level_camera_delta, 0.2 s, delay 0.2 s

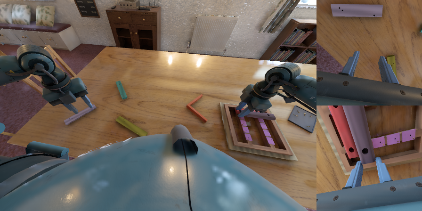R 389 416 280, -1 100 0, -18 0 -98, 31. L -315 356 259, 0 100 0, 85 0 52, 46. Base. Camera 488, 0 80 60, 100 0 0

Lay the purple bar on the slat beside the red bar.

R499507500500500500470 L500500500 B500500500
